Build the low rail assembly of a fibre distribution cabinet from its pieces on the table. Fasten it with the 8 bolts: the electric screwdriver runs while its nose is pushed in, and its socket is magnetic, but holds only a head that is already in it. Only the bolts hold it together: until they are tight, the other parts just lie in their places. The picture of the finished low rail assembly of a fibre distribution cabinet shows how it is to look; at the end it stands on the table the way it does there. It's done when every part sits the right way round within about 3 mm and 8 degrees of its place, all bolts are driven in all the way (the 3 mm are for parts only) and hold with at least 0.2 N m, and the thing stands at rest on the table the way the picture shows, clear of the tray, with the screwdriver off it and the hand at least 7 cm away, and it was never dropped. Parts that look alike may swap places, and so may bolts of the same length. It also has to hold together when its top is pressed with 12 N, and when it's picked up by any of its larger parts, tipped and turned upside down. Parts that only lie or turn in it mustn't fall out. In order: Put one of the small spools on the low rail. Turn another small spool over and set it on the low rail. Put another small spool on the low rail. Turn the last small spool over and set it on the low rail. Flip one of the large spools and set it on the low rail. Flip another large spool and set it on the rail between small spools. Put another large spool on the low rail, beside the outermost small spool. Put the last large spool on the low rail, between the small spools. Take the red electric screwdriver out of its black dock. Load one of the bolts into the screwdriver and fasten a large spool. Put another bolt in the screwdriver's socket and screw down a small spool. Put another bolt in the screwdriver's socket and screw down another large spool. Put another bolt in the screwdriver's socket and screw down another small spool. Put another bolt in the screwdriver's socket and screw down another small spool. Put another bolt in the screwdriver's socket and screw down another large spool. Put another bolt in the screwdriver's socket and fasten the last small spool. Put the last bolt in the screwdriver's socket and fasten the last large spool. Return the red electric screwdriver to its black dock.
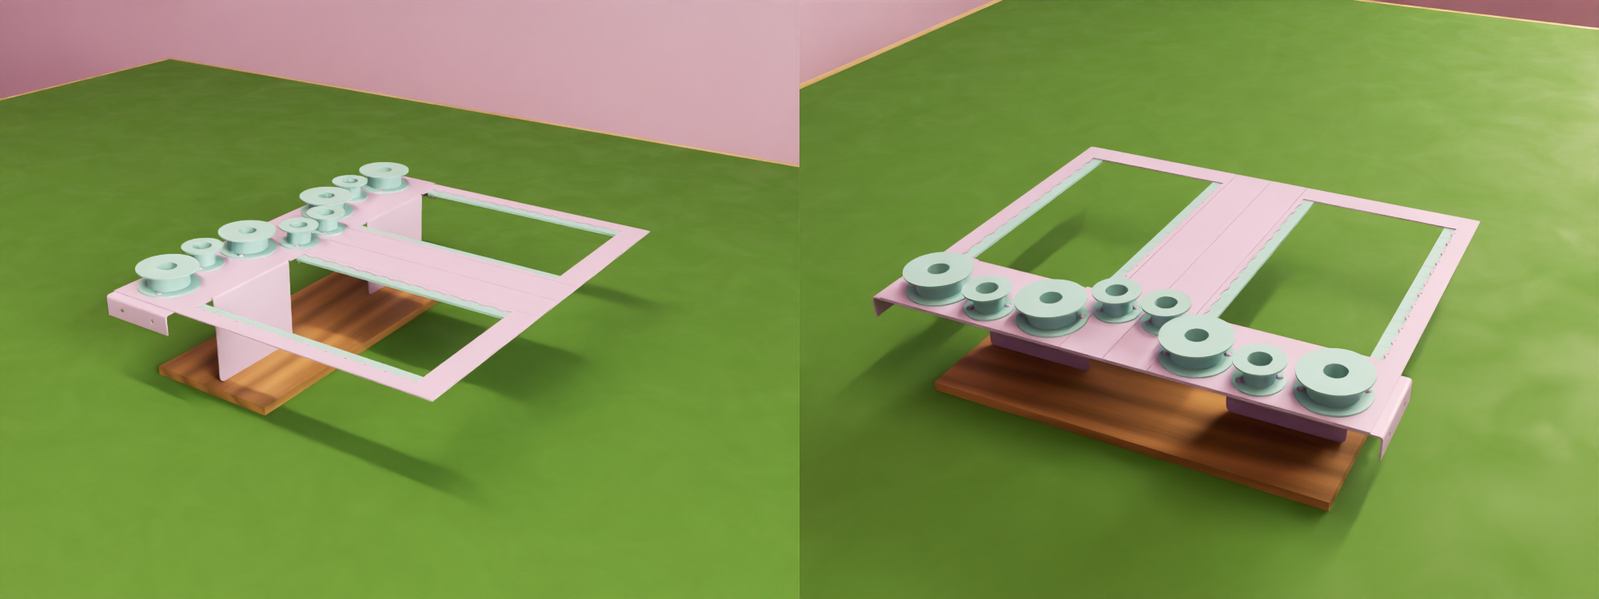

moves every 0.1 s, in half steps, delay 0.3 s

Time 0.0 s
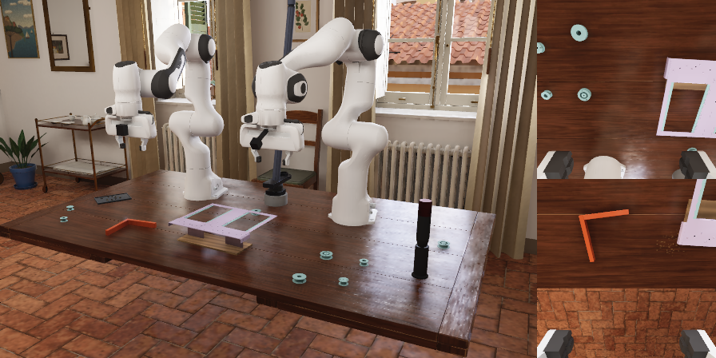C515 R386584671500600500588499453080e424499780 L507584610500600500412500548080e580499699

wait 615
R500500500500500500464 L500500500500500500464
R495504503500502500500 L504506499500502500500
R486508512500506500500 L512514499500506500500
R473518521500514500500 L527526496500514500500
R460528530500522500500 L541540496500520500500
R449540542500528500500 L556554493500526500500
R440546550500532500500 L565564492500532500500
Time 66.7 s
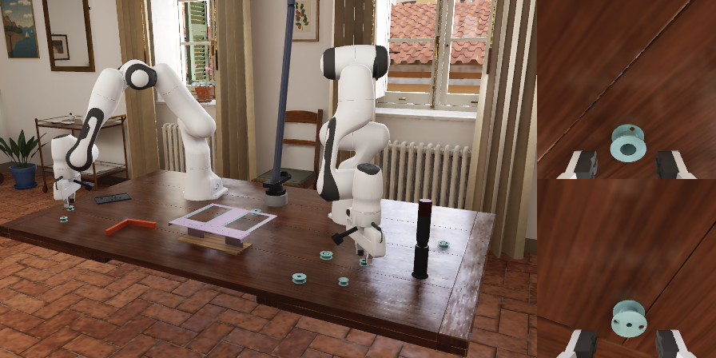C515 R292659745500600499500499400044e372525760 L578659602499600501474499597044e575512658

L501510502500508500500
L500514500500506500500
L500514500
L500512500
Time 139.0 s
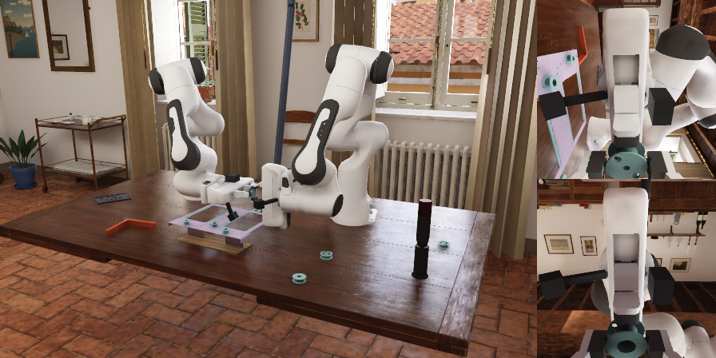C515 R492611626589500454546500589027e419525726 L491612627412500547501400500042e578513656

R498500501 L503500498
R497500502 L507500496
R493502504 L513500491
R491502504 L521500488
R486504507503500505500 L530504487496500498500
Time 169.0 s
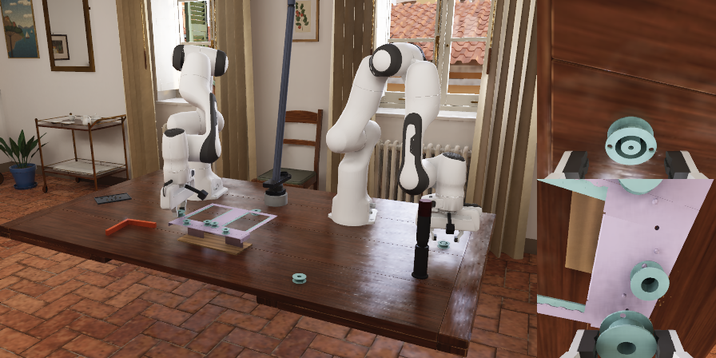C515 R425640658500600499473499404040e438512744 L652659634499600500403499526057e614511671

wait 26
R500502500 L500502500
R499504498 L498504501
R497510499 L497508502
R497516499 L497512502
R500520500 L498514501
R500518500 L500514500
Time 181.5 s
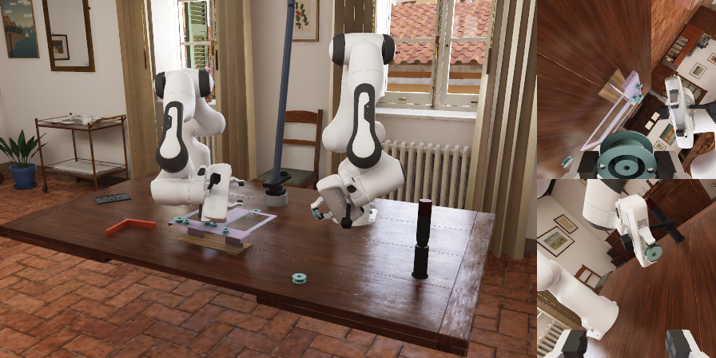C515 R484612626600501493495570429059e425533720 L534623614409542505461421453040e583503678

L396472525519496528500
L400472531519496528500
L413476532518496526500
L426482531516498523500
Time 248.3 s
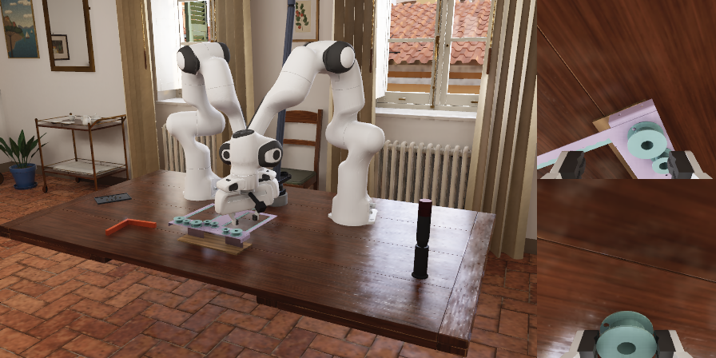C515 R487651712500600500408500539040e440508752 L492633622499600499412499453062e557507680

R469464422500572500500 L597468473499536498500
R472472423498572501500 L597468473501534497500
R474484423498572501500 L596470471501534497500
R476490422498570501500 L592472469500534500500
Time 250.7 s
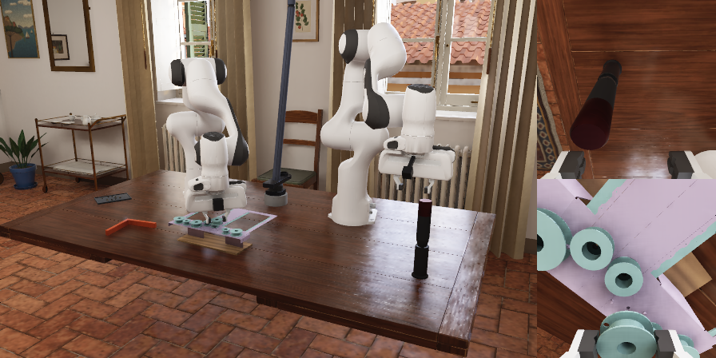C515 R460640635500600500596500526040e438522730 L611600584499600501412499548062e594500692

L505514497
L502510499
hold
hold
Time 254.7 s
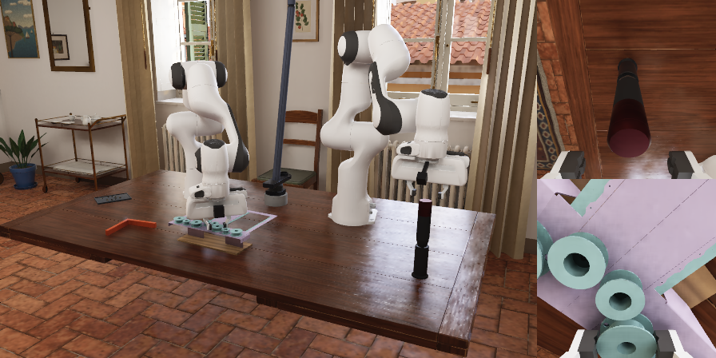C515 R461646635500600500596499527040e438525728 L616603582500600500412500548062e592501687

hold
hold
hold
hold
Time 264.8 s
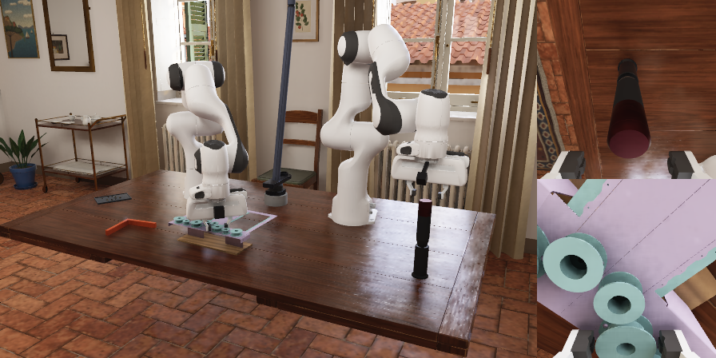C515 R461647635501600500596499527048e436525727 L616603582500600500412500548062e592501687

R500482500 L498526501
R500478500 L498532501
R497478499500502500500 L498534501
R493480500500504500500 L500534500
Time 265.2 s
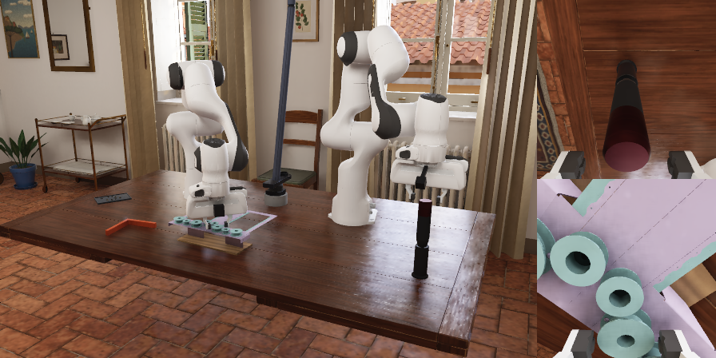C515 R461643636501600500596499527048e436524728 L615608582500600500412500548062e591501685

R481482501500508500500 L502526499
R467488501500512500500 L501520502
R452494501500516500500 L500510500500500500460
R442498500500522500500 L500504500500500500460
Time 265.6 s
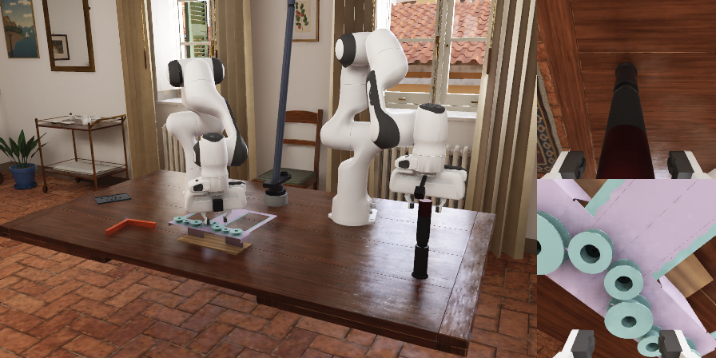C515 R459640636501600500597500524048e435522730 L615614582500600500412500548062e589502680

R435498501500524500500 L500500500500500500460
R433502504500526500500 L500500500500500500460
R431500506500526500500 L500500500500500500460
R432502507500526500500 L500500500500500500490
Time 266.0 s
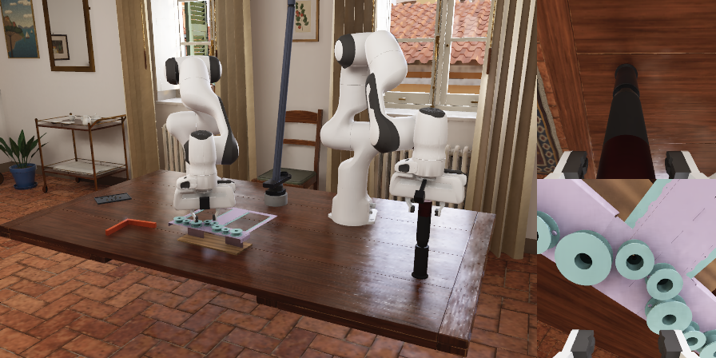C515 R447639636501600500600500509048e432520732 L615615582500600500412500548043e588502679

R432500507500526500500 L500500500500500500490
R433502512502526499500 L500500500500500500490
R432504514500526500500
R435504515500526500500
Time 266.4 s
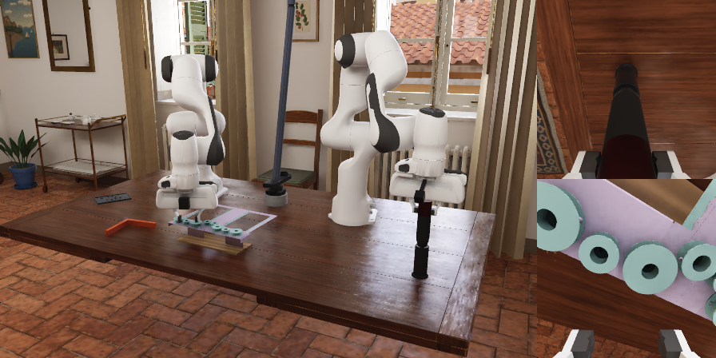C515 R433639637501600499599499489048e428519733 L615615582500600500412500548037e588502679

R434504516500526500500
R434504516500526500500
R436504519501526502500
R436504524501528502500
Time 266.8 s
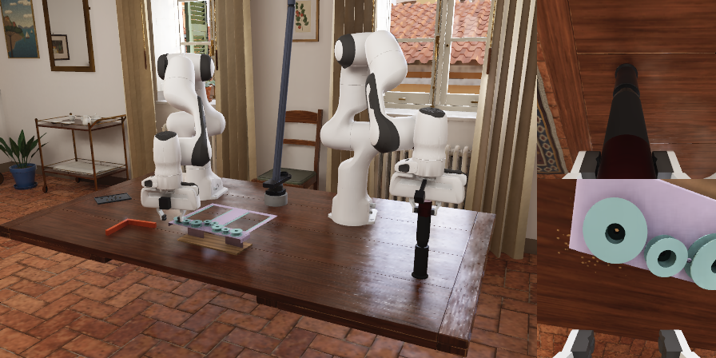C515 R419640640501600499595499470048e425518734 L615615582500600500412500548037e588502679

R436504524500528500500
R436506524500526500500
R439506527500526500500
R440504529500528500500
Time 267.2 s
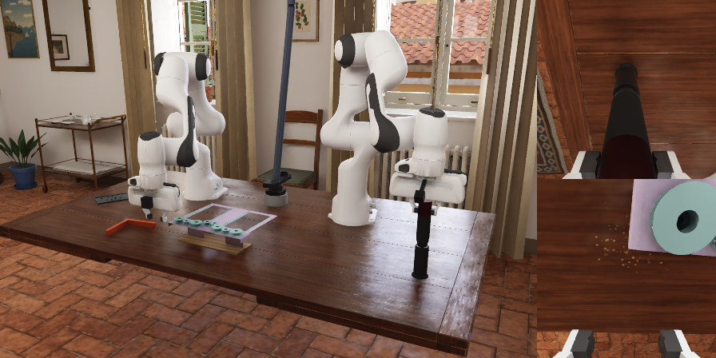C515 R403641646501600499586499448048e421516736 L615615582500600500412500548037e588502679

R438504530500528500461
R441506530500528500500
R440506533500528500500
R443506537501528502500
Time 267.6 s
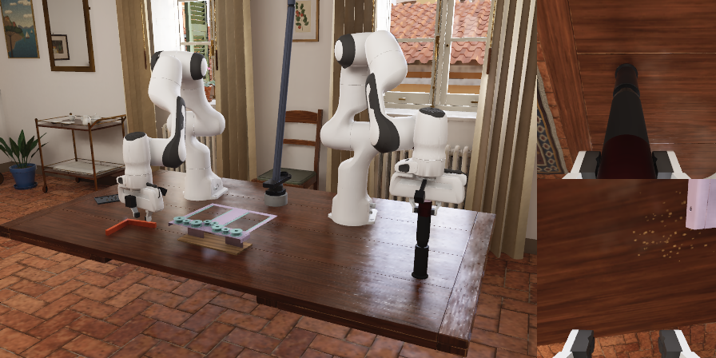C515 R390642652501600499573499432035e418516737 L615615582500600500412500548037e588502679

R444504538501528502500
R443506541502528499500
R445504540500528500500
R448504540500528500500
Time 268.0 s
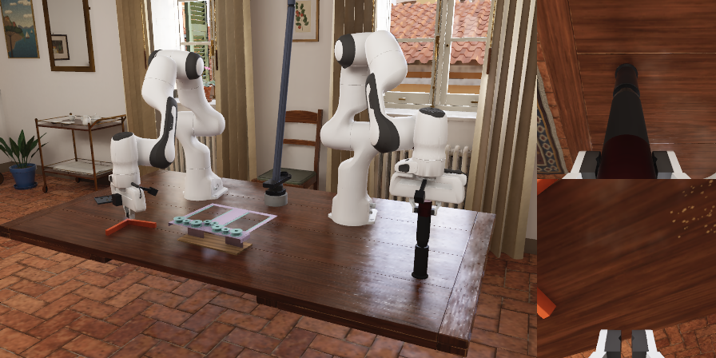C515 R379643659500600499559499419007e415515739 L615615582500600500412500548037e588502679

R449504542500528500500
R448506545500530500500
R452506547500530500500
R452506550500530500500
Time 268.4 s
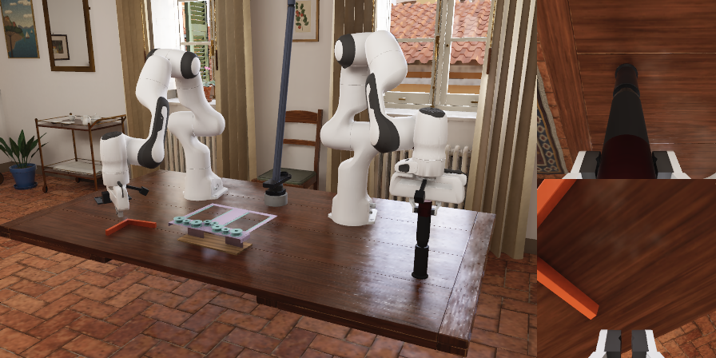C515 R366644669501600499538499408007e412514741 L615615582500600500412500548037e588502679

R453506549501528502500
R454506550503528501500
R457504551502530499500
R459504554500530500500
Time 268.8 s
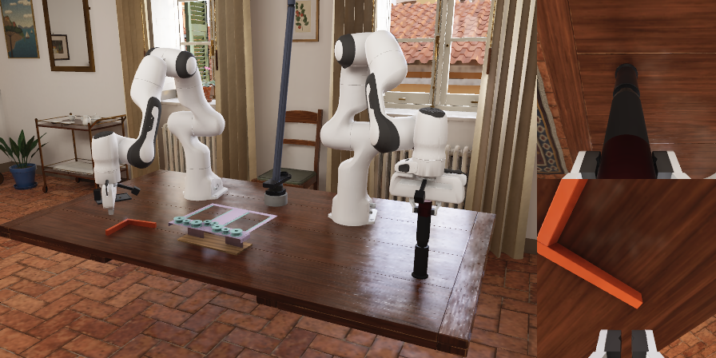C515 R357645678500600499519499402007e409513743 L615615582500600500412500548037e588502679

R460506556500530500500
R460506556500530500500
R463506556500532500500
R466504557501532502500
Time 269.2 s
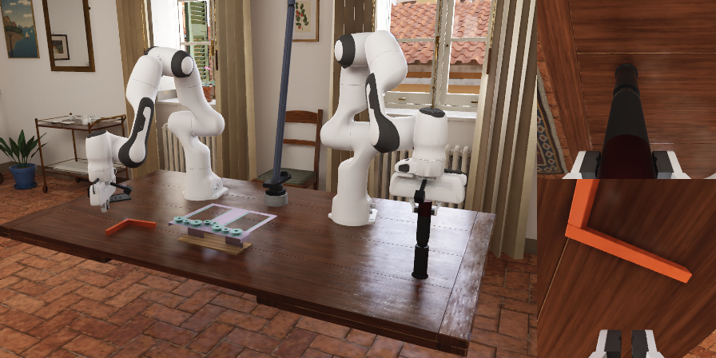C515 R348646690500600499497499400007e407512745 L615615582500600500412500548037e588502679

R468506560501532502500
R468506560500530500500
R472508562502530499500
R474506561500532500500
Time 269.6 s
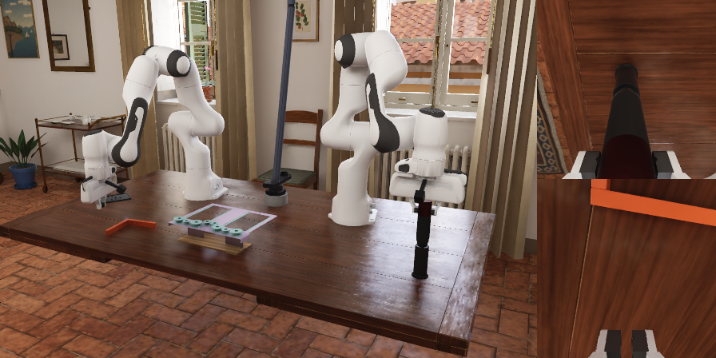C515 R340648704499600499470499405007e404512747 L615615582500600500412500548037e588502679

R476506565500532500500
R476506565500534500500
R481506564500534500500
R483506564502532499500
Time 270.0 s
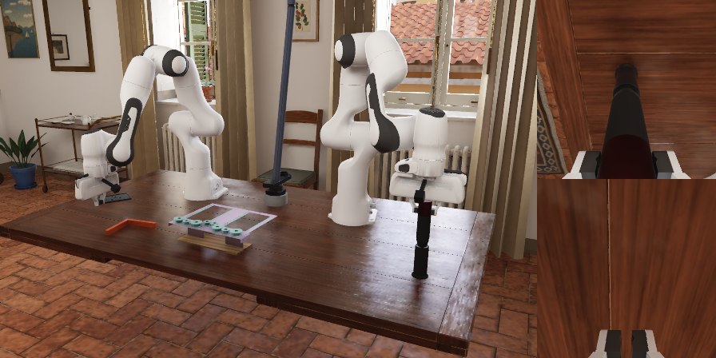C515 R335649716500600499451499413007e402511750 L615615582500600500412500548037e588502679

R484504566502532499500
R487506567500534500500
R490506567501534502500
R492506566503534501500
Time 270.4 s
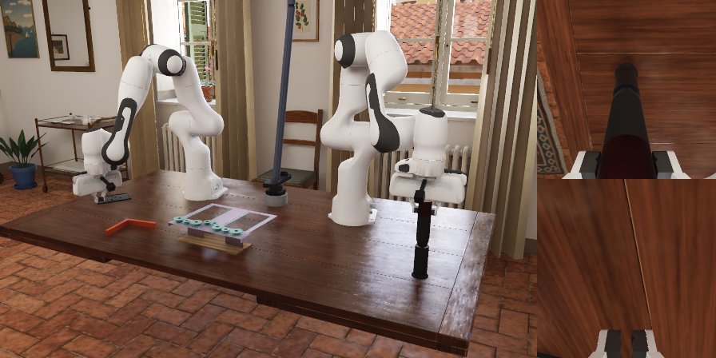C515 R331650730500600499431499427007e400511753 L615615582500600500412500548037e588502679

R494506567500534500500
R497508567500536500500
R500508568500536500500
R502506567502536499500
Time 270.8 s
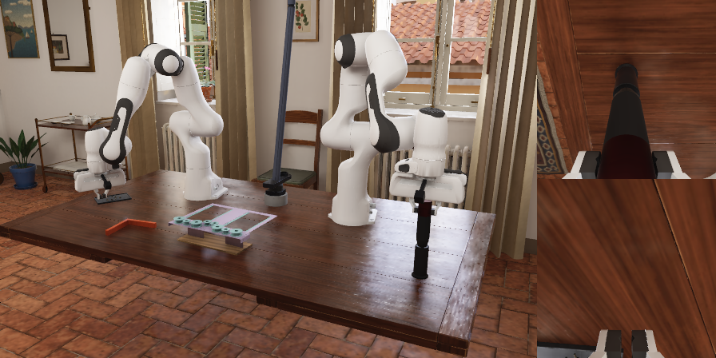C515 R329651744499600499415499448007e398510755 L615615582500600500412500548037e588502679

R506506569502536499500
R509506566500536500500
R512508567500536500500
R513508566502536499500
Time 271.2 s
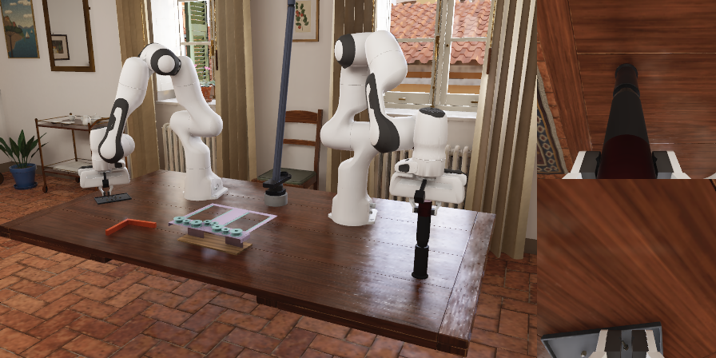C515 R330653760499600500403499476007e396510758 L615615582500600500412500548037e588502679

R515510565502536499500
R515512562500536500500
R515514555500532500500
R515516543502526499500
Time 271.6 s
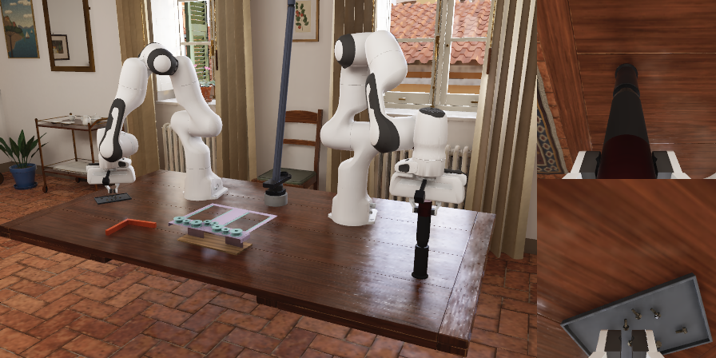C515 R333654773499600500400499500007e393510761 L615615582500600500412500548037e588502679

R510516529502518499500
R506516515500510500500
R503514508
R501514502
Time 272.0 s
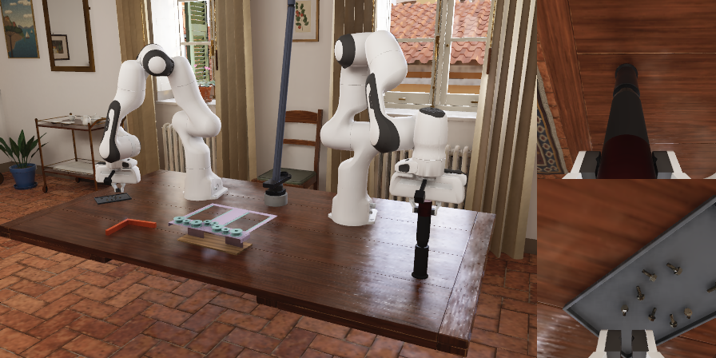C515 R336657782500600500402500520007e389511762 L615615582500600500412500548037e588502679

R500510500500500500500
R500508500
hold
hold
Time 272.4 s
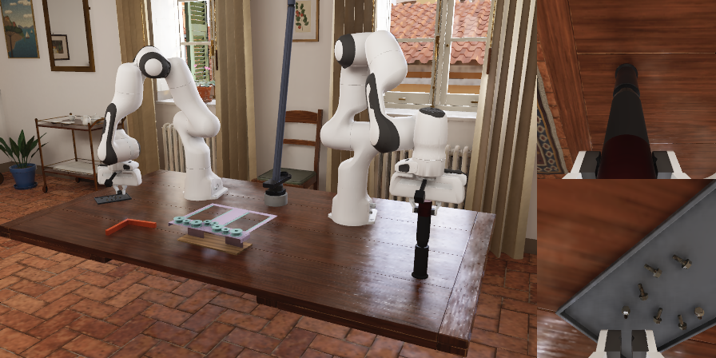C515 R336660783499600500402499522007e386513761 L615615582500600500412500548037e588502679

hold
hold
hold
hold
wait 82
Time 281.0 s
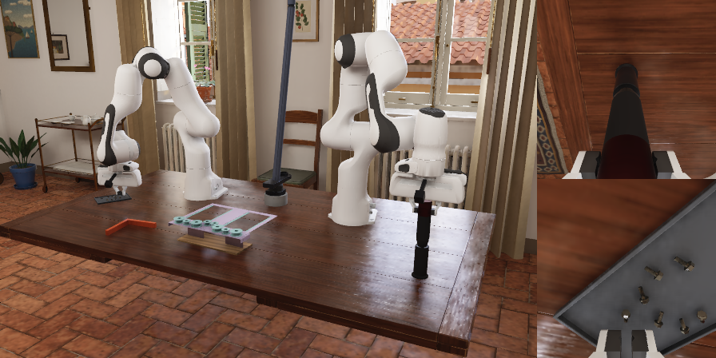C515 R336661783499600500402499522007e386514761 L615615582500600500412500548037e588502679

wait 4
R500502500
R500504500
R500506500
R500506500
R500508500
R500510500
R500508500
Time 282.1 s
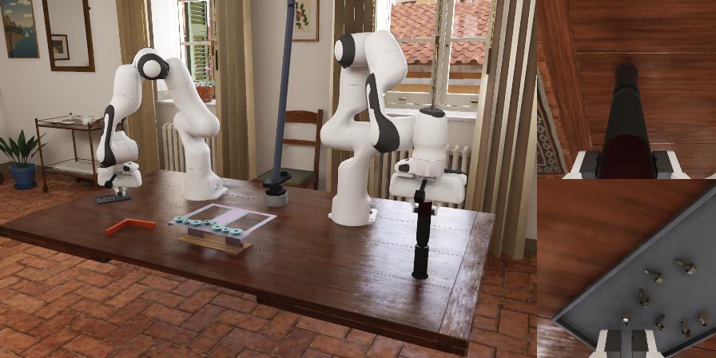C515 R336662783499600500402499522007e385514760 L615615582500600500412500548037e588502679

R500504500
hold
hold
hold
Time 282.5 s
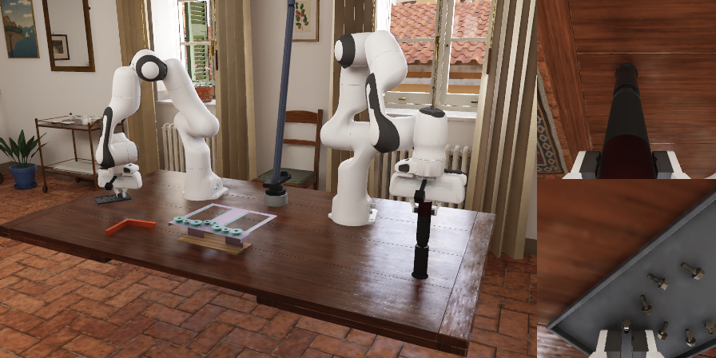C515 R336663783499600500402499522007e383516760 L615615582500600500412500548037e588502679

hold
hold
hold
hold
R500500500500500500492
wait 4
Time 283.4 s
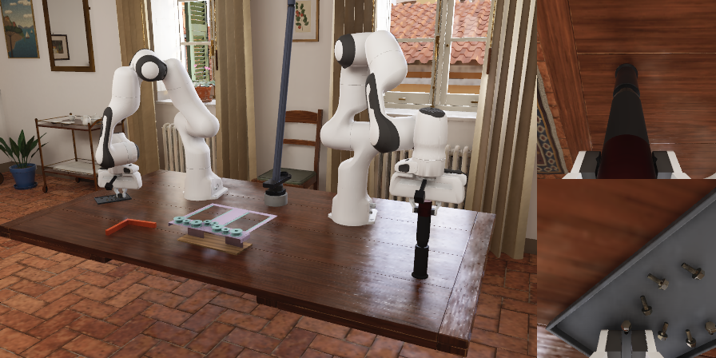C515 R336663783499600500402499522002e383516760 L615615582500600500412500548037e588502679

hold
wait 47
R500498500 L498496501
R500494500 L498490501
R500490500 L500478500
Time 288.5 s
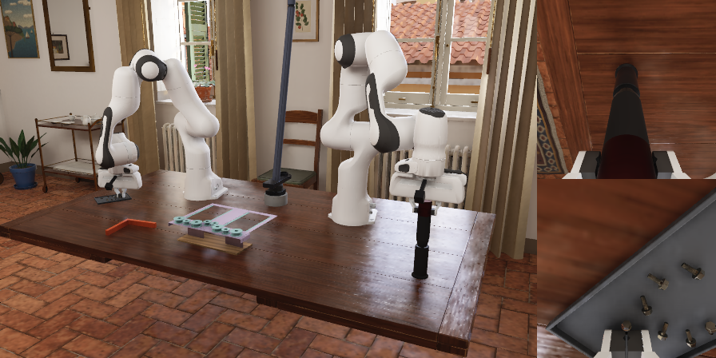C515 R336663783499600500402499522002e383516760 L615615582500600500412500548037e588502679

R499484496 L502464499
R501476487498496497500 L502448499
R507470471496490491500 L502438499
R516466448490484485500 L499432498
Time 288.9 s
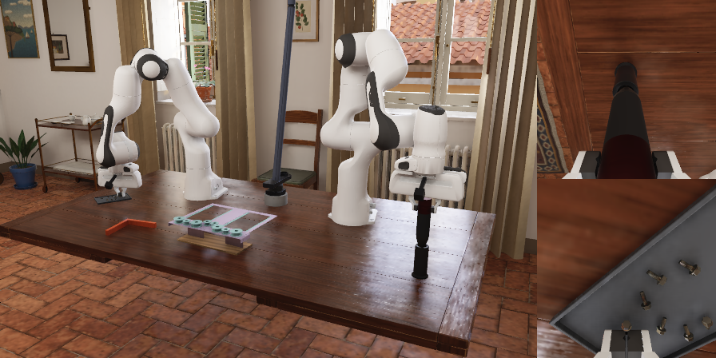C515 R336661783499600500402499522002e385514761 L615612582500600501412500548037e590501682

R525466430487476480500 L497430499
R533470417480470475500 L496430498
R536474408475466471500 L499438498
R536478400473464470500 L502448499
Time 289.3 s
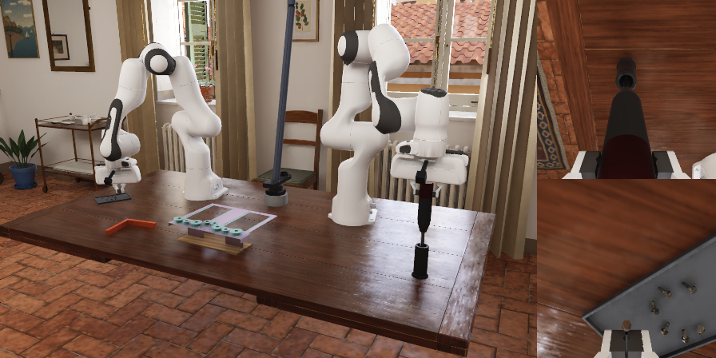C515 R339654773510599494401511510002e394508764 L615598582500600500412500548037e593500690

R539482397470464470500 L501456502
R543482396466466472500 L489464502498502501500
R545482399465470473500 L473470506498506501500
R546482401463472474500 L452476511500512500500
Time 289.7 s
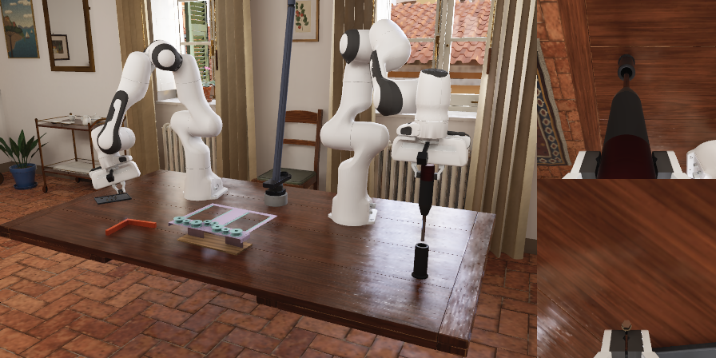C515 R347650752534592482407530480002e398506766 L615587582500600500412500548037e595500695

R546484401462472475500 L431480516500516500500
R548484400460474476500 L413486521500518500500
R551486400460478476500 L401488526500522500500
R551486400459480479500 L398494528500524500500
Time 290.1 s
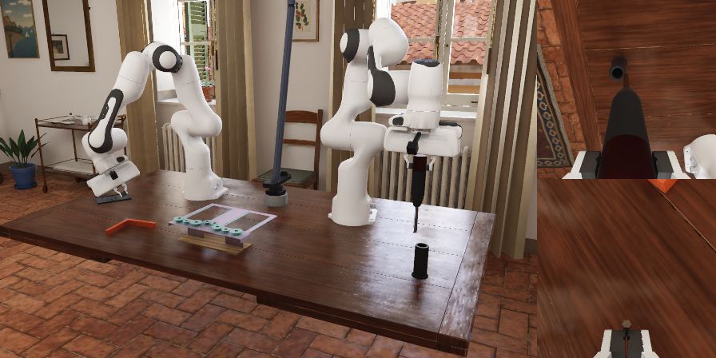C515 R359646728558576470423538448002e396508761 L604582585500600500417500556037e596500701

R551486400458482480500 L401496529501522502500
R555486403456482481500 L402496530501522502500
R559484405456484481500 L399492530500522500500
R559482405456488481500 L394490529500524500500
